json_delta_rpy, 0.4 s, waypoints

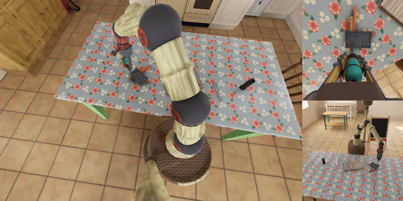R 642 148 931, -3 3 -100, -88 -47 1, 34. Base. Camera 36 175 1622, 38 -13 -91, -31 -95 0

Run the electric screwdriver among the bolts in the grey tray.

{"arm": {"position": {"x": -2.1, "y": 7.3, "z": -3.0}, "grip": 0.00}, "base": {"forward": -0.4, "left": -0.7, "turn_left": 0.0}}
